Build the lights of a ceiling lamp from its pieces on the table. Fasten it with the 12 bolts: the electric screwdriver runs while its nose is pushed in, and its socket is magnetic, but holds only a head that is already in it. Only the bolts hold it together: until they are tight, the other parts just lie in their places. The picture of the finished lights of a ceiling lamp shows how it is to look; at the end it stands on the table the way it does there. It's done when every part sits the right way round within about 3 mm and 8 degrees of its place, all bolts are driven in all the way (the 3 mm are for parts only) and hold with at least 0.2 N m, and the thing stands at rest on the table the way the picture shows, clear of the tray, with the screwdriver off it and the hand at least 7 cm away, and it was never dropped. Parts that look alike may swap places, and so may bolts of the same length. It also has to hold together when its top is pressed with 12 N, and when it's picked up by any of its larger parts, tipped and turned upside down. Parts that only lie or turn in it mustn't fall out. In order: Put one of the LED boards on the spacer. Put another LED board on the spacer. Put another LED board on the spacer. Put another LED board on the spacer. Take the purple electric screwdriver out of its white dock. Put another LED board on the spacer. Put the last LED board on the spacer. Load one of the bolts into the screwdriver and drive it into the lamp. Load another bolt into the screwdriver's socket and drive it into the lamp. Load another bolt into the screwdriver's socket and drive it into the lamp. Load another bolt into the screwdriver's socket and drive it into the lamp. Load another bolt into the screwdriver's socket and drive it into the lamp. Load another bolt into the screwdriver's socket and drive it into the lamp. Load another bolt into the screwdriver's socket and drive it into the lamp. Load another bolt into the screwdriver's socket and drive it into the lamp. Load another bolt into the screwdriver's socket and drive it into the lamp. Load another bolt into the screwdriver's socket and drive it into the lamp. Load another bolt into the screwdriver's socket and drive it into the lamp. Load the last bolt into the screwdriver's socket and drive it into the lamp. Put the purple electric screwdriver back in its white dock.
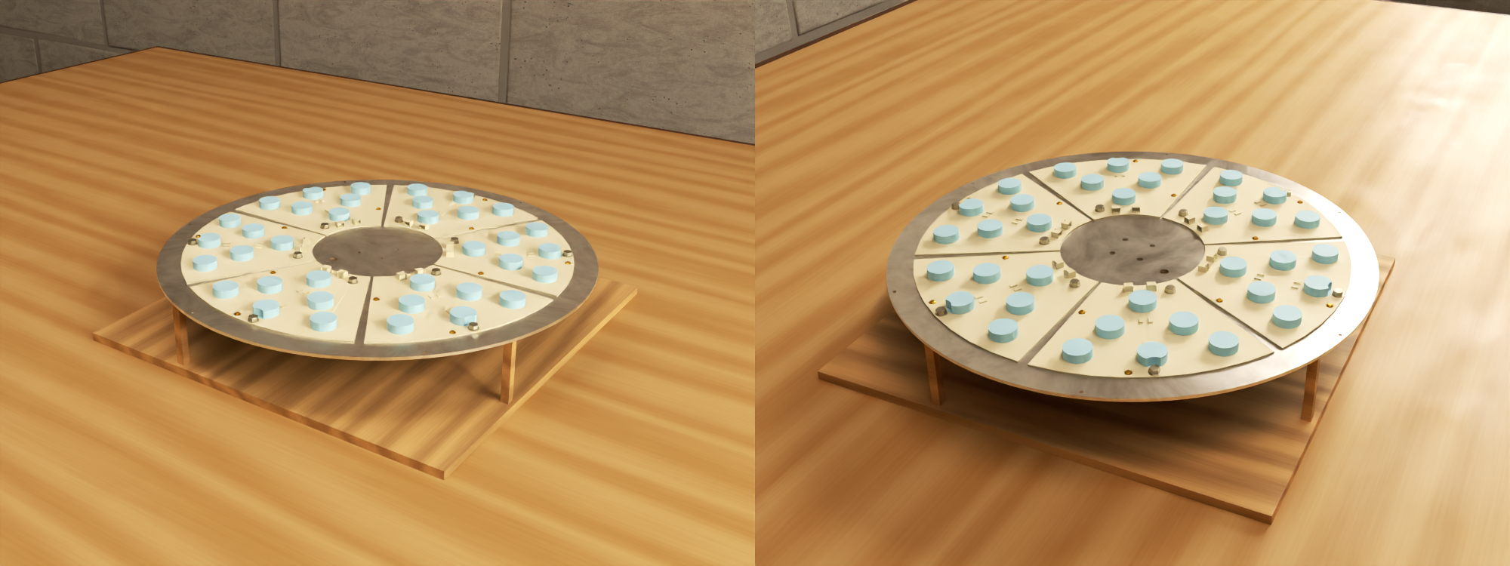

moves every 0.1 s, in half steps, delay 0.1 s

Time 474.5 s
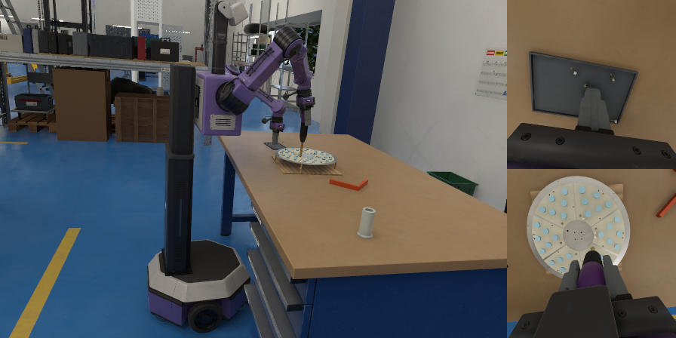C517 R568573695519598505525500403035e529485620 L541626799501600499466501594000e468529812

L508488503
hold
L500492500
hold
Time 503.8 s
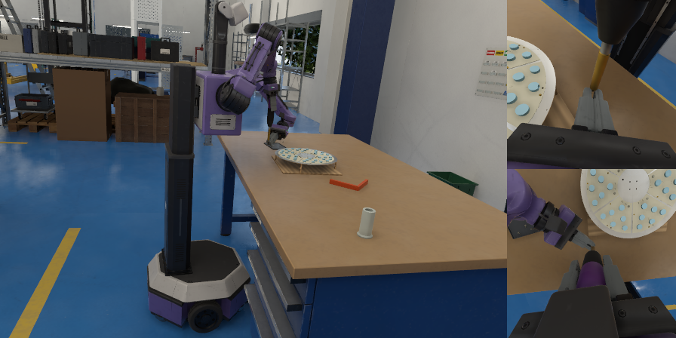C517 R529565733520598504525499403036e512481652 L526608732452548426416501555014e495526796

hold
L502500504
L506502513
R500494500 L514504529504494498500
R501486497e507500492 L525506546509482496503
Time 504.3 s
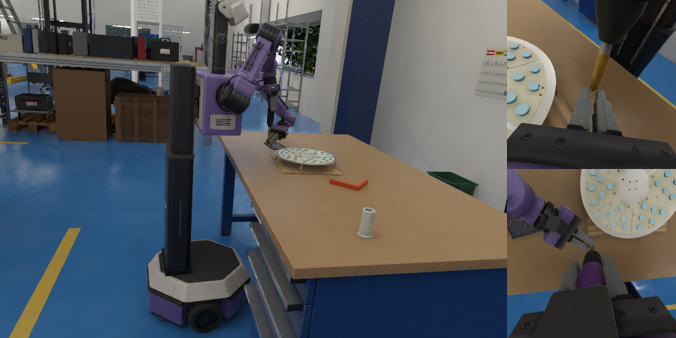C517 R529565733520598504525499403036e512481652 L527608732452548426416501555011e495526796

R513484489 L531510561518466491500
R532492470 L530512568529446486500
R556504447 L526516574539432485495
R579518427 L521514577546422486500
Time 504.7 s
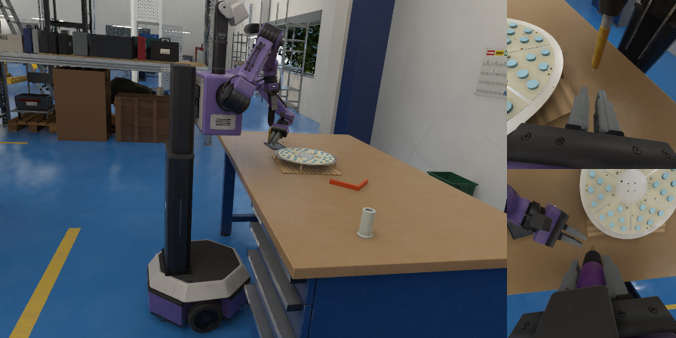C517 R530563732519598504525499403036e514481650 L531610740464555424410500543014e491524799

R582526423 L520514580551418490500e404428523
R569538436 L516512581552416496500
R545542460501500502500e532512475 L515512584552414501500
R521536480 L512510586550414506500
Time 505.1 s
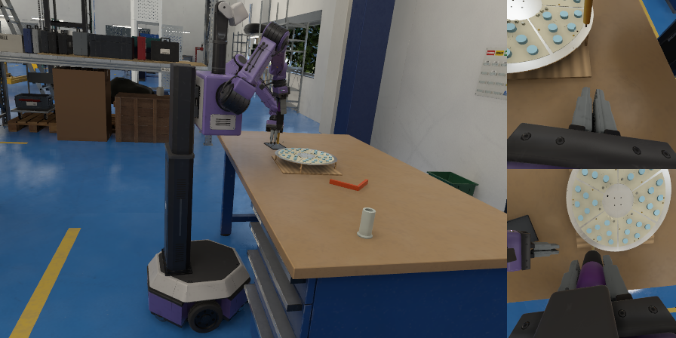C517 R543568721519598505525500403036e520481642 L535613753501576435400499497008e474510803

R507524492 L509510589551414512500
R503512496500500500500 L507508590549414518500
R501506497 L506508591547414523500
L504508592546414529500
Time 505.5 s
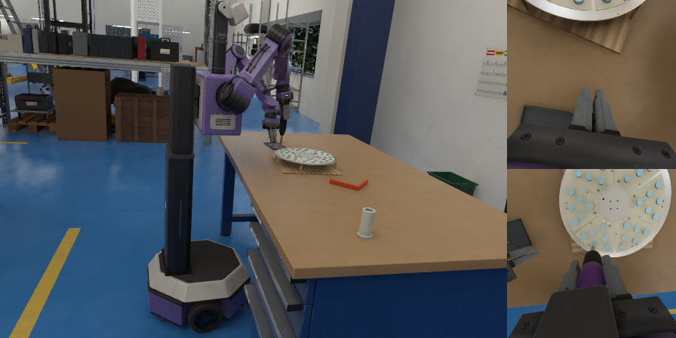C517 R544572719519598505525500403036e522482642 L536615766519590461411499454008e476496792

L499508592541414533500
L496506589539414537500
L494506586534414541500
L491504581530416546500
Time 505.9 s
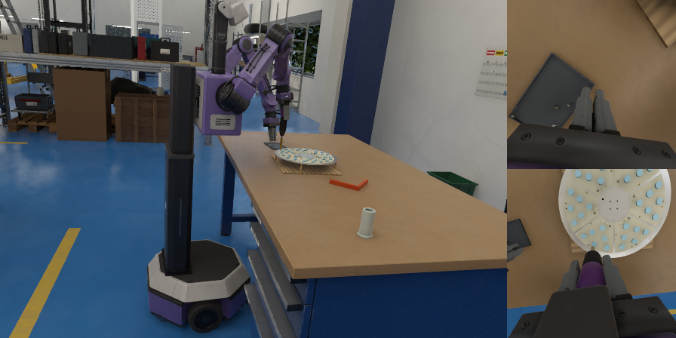C517 R544572719519598505525500403036e522482642 L536616779516598486436499423008e485489777

L491510576523418546500e592540402
L491522567516424546500
L494534555512436537500
L496540536506456526500
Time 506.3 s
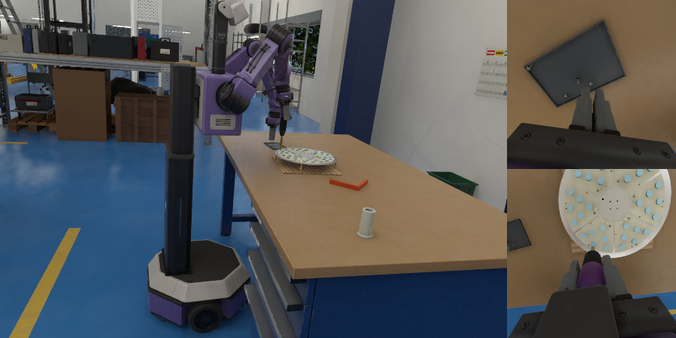C517 R545572719519598505525500403036e522482642 L534618792492600501478499402008e502496760

L496536520
hold
L498512501
hold
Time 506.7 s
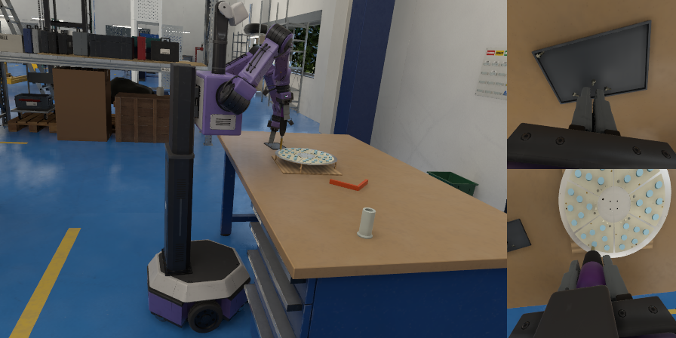C517 R545572719519598505525500403036e522482642 L534623796483599501493500400008e506501760

hold
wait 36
L500502500
R500498504 L502508499
L502512499500498500500
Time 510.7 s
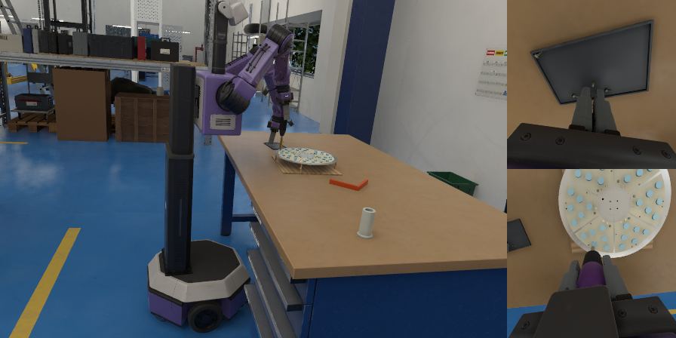C517 R544572719519598505525500403036e522482642 L534624796483599501493500400008e506501760

R501498506 L502516499
L500514500
L500512500
R500498500 L500510500
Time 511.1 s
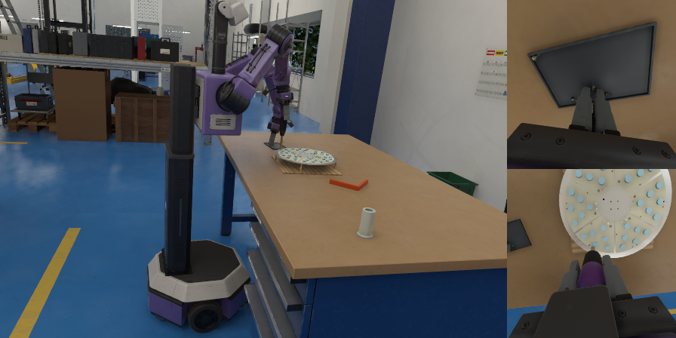C517 R545572720519598504525500403036e522482642 L534626796483599501494500400008e507503761

R499500498 L500506500
R499502498
R499502498
hold
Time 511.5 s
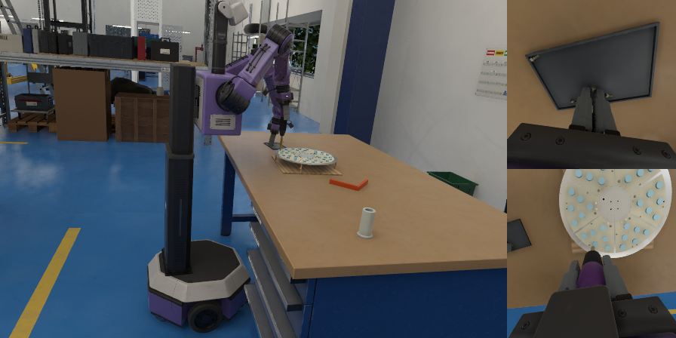C517 R545573720519598505525500403036e522482642 L534627796483599501494500400008e507504761

hold
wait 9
L500502500500500500492
R500498500
R499500498
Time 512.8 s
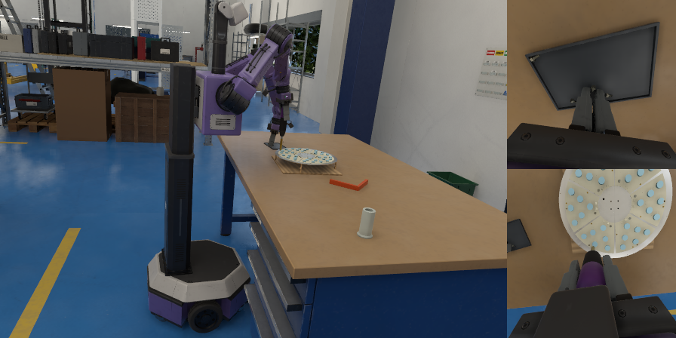C517 R545573720519598505525500403036e522482642 L534627796483599501494500400008e507504761

R499502498
R499502498
hold
R500500500
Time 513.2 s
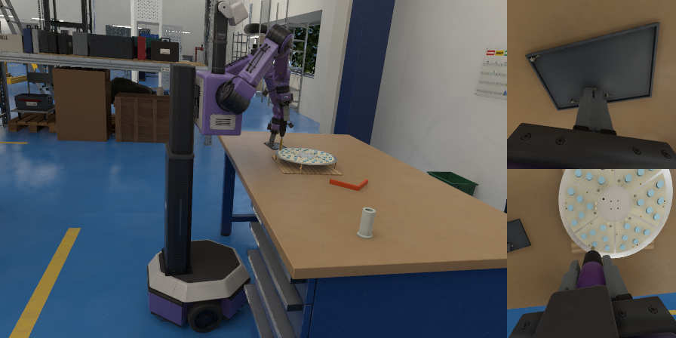C517 R544573719519598505525500403036e522482642 L534627796483599501494500400002e507504761

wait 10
R500502500 L500498500
R500506500 L500486500
R500510500 L499466498499502498500
R501514497 L498436492500508496500
R501514497 L499424476498520483500
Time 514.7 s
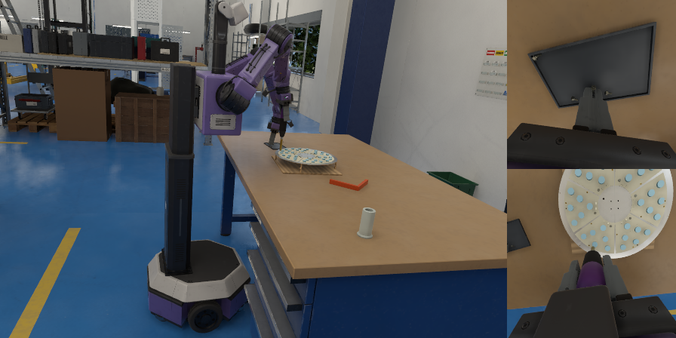C517 R545574720519598505525500403036e522482642 L534624796484599501493500400002e507502760

L499434449494540465500
L499456422487560451500
R499510498 L498478403479572441500
R500510500 L499490391474578439500
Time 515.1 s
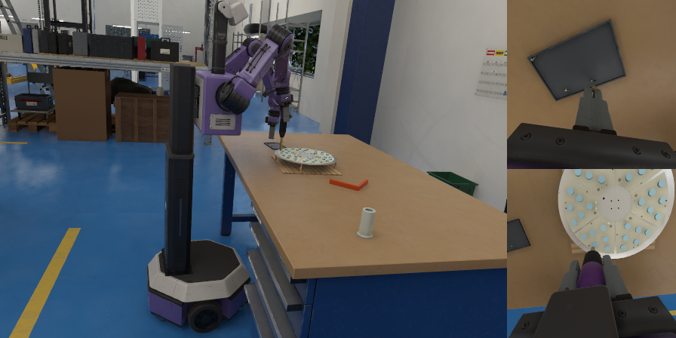C517 R545575719519598506525501403036e522482642 L534615786504600498469500405002e493488763

L500494384467580438500
R500510500 L501492381460582442500
L499488377453582446500e368584687
L496486377446582451500
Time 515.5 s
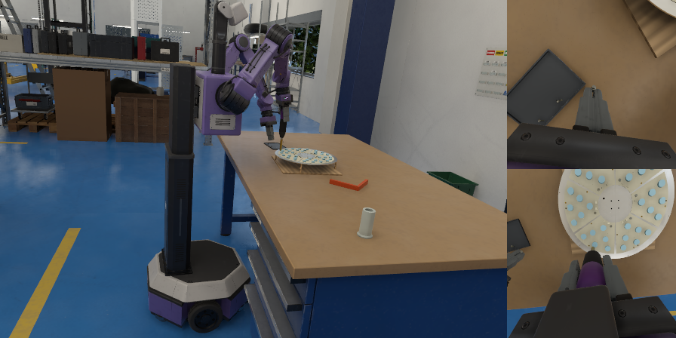C517 R544575719519598505525500403036e522482643 L534613769528592474432499426002e474490787

L490488377442580455500
L485488380438580462500
L480490385435580468500
L477488391432578476500
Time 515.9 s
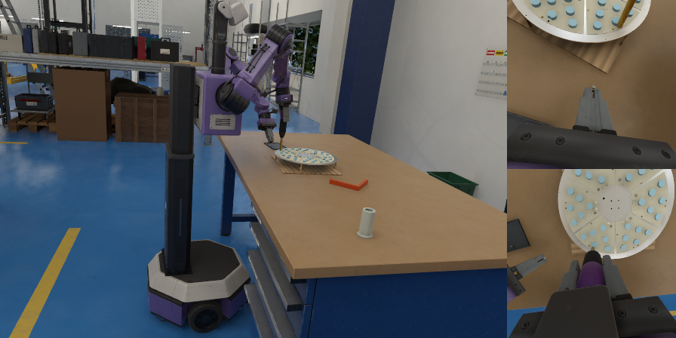C517 R544575719519598505525500403036e522482643 L532611752528575441410499456002e464506804

L472486400434574484500
L473486415441564489500
L477488436453550495500
L484492454466534499500
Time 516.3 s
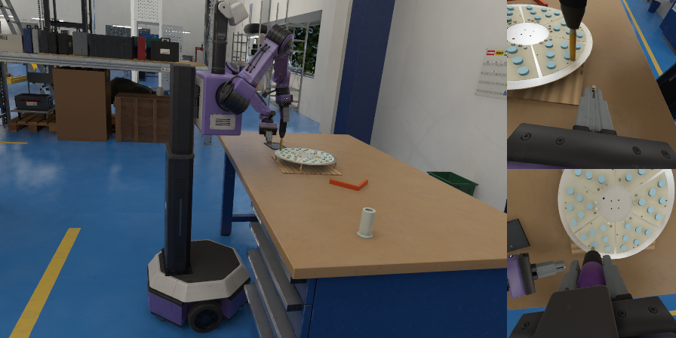C517 R544575719519598505525500403036e522482643 L528609736506550414400500493002e466525812

R500508500 L491496473480520501500
hold
hold
R500508500
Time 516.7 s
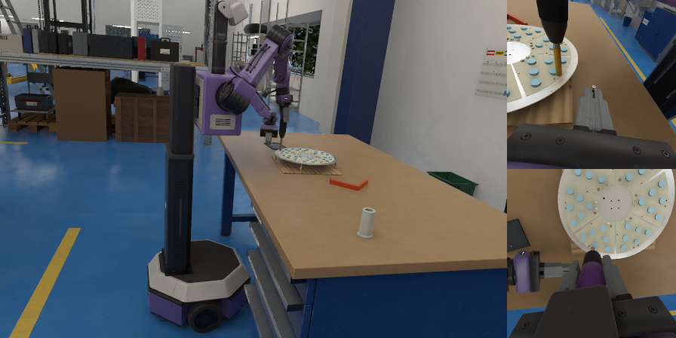C517 R544575719519598505525500403036e522482643 L527608732496540408400500505002e472531811

hold
hold
hold
hold
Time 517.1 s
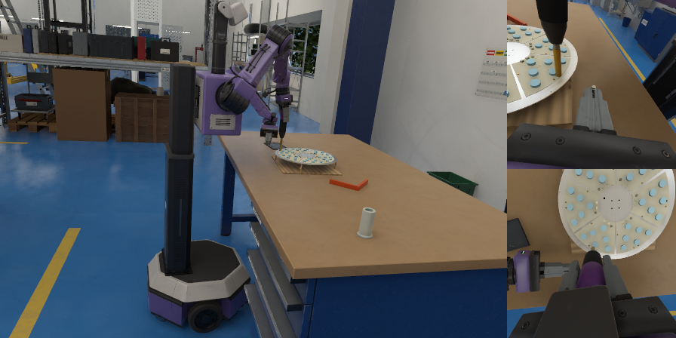C517 R544575719519598505526500403035e522483643 L527608732496540408400500505002e472531811

hold
hold
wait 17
R502494499
R502458499e496494484
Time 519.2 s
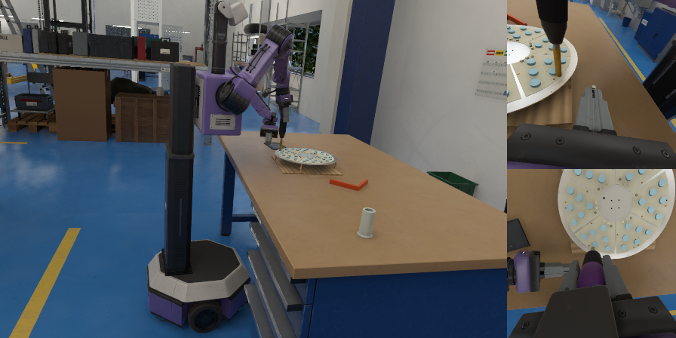C517 R544575719519598505525500403035e522483643 L527608732496540408400500505002e472531811

R497422504
R486404512
R466404526500502500500
R437434552500504500500e462486532
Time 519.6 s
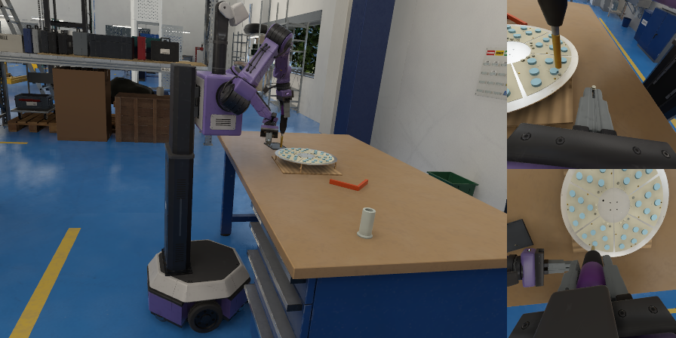C517 R545568720519598505525500403035e521481640 L527608732496540408400500505002e472531811

R418466573500506500500
R417498575500506500500
R430518562502506499500
R456522538
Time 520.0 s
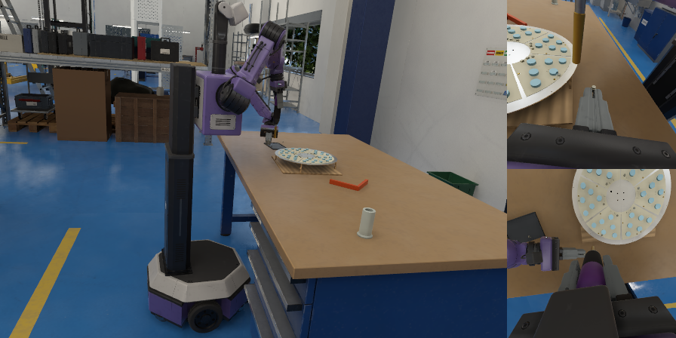C517 R533560730519598504522499402035e513480649 L527608732496540408400500505002e473531811

R477518516
R491510504
R497506499 L500498500
hold
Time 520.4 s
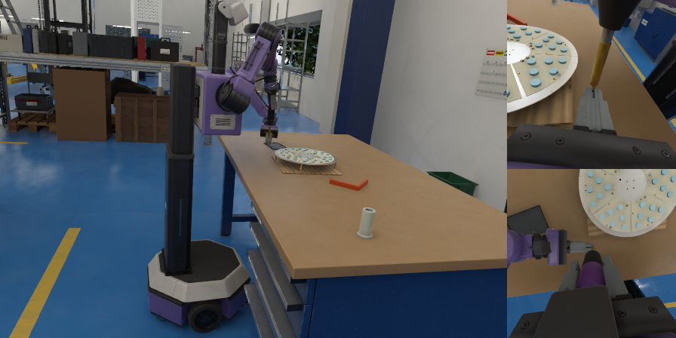C517 R529563733519598504521500402035e512480652 L527608732496540408400500505002e473531811

hold
hold
hold
hold
hold
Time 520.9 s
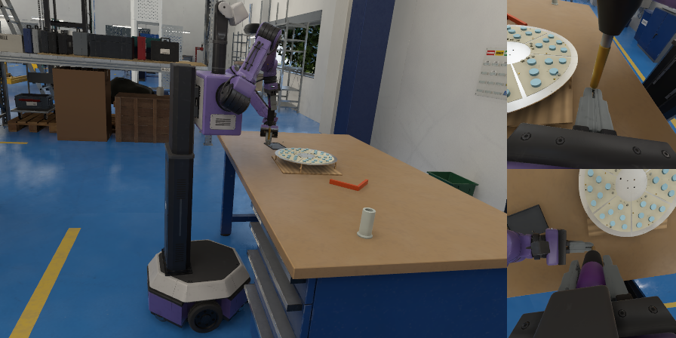C517 R529564733519598504521500402035e512480652 L527608732496540408400500505002e472531811

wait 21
R498498501
hold
R498500501
hold
R500500500500498500500
R499500503500486500500
R498500505500470500500e528510493
R496500504500456500500
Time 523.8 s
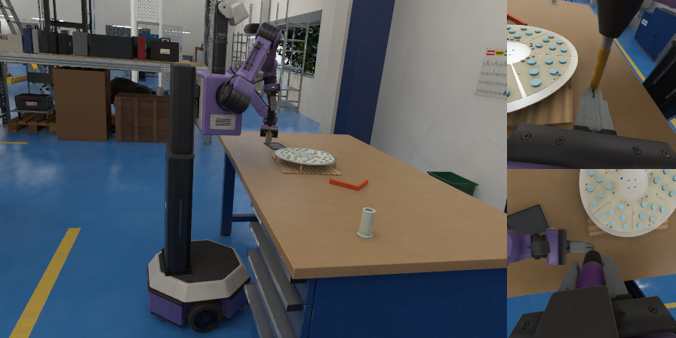C517 R529564733519598505522500402035e512480652 L527608732496540408400500505002e472531811

R495498503500448500500
R497496499501444502500
R498496496501444502500
R501496497499444503500
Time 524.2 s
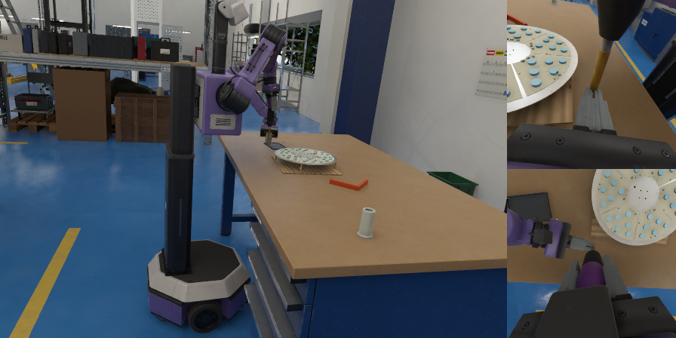C517 R528565734518598509545500411035e517482650 L527608732496540408400500505002e472531811

R502496499499444503500e547522478
R502496504498444501500
R501496506498444501500
R496498506500444500500
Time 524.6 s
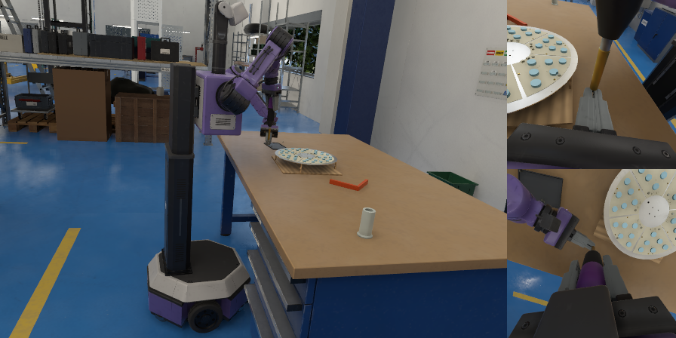C517 R528564734514598514569501427035e524485646 L527608732496540408400500505002e472531811

R493496504500444500500e538528487
R494496501502444499500
R495496498500444500500
R497496499500444500500
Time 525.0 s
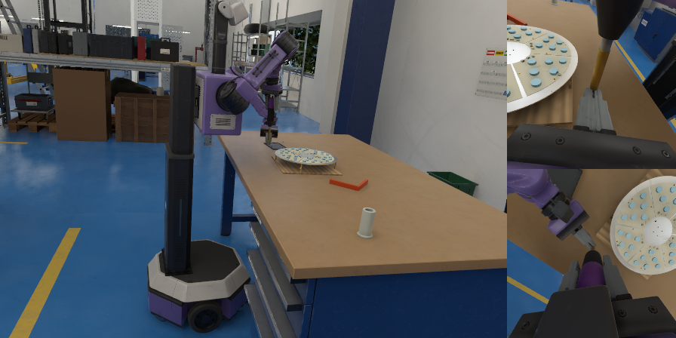C517 R527565735509598517587500451035e530489645 L527608732496540408400500505002e472531811

R497496499500444500500e538534487
R497496499500444500500
R497496499500446500500
R497496499500466500500
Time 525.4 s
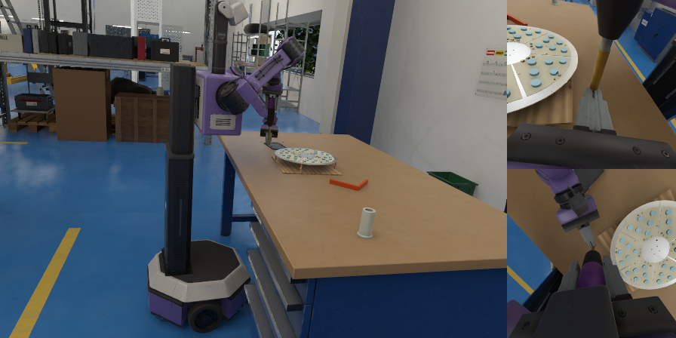C517 R527564735503598519598500481035e537495642 L527608732496540408400500505001e472531811

R499498498500488500500
R499498498500502500500
R499498498500506500500
hold
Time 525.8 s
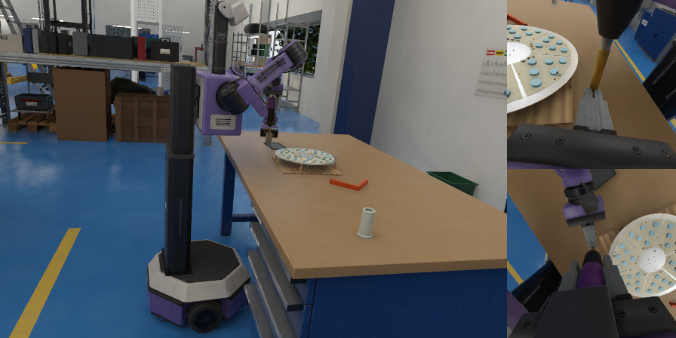C517 R526564735501598520600501491035e538496642 L527608732496540408400500505002e472531811

hold
R499498498499502498500
hold
hold
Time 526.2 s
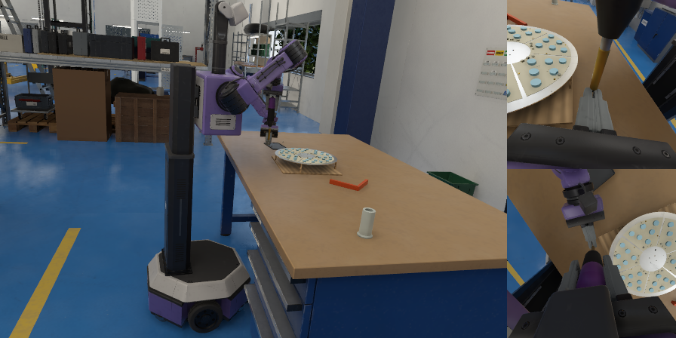C517 R527565735501598520599501489035e537495642 L527608732496540408400500505002e472531811

hold
hold
hold
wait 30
L499500498500500500514
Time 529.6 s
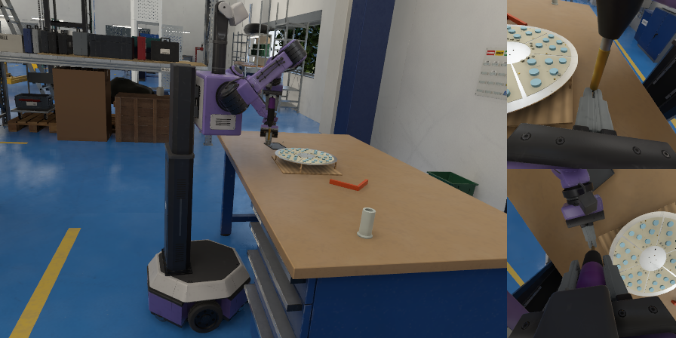C517 R526565735502598520599500489035e537495642 L527608732496540408400500505002e472531811

L499500498500500500509
L500502500
L498502510
R500496500 L501502524502502499500
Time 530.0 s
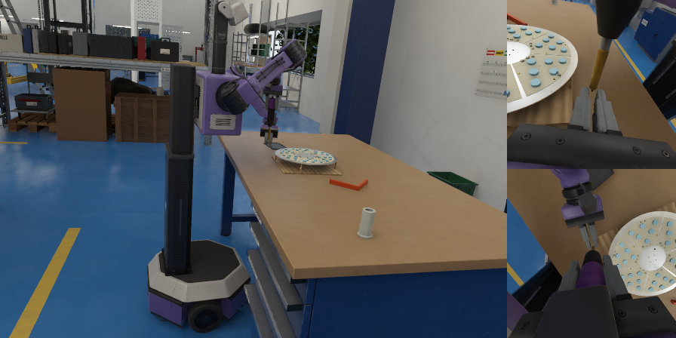C517 R526565735502598519599500489035e537495642 L527608732496540408400500505011e472531811

R503490501 L499504547508514498500
R507482501 L500508567516532496500
R532484506e510510497 L498510577526556494500
R565492510 L497512578536574491503
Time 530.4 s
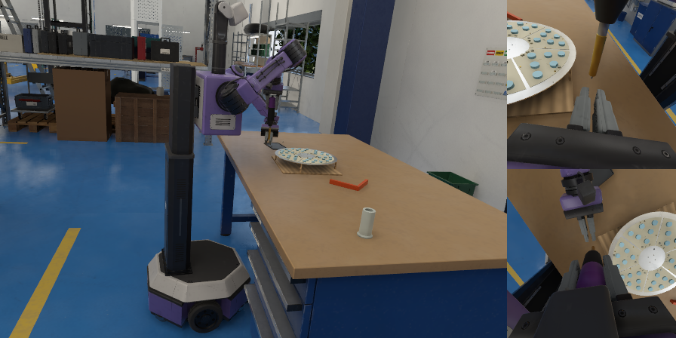C517 R527563735502598519599500489035e537495642 L526609739489544411401501513011e473530810

R600502512 L497512578542588486500
R626510515 L498514577544594480500e581462444
R639510518e531550513 L501512578541596475500
R641512519 L503512577537596470503
